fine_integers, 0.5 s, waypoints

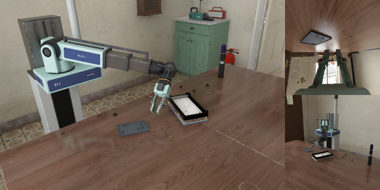R 640 233 84, 32 -71 -63, 91 40 0, 21. Base. Camera 1393 -404 658, -72 53 -44, 62 79 -5
64001,23315,8432,12692,19424,-6036,2112,0,0,0

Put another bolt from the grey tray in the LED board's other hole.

60915,17356,5248,6111,18523,-4142,2110,-2,23,0
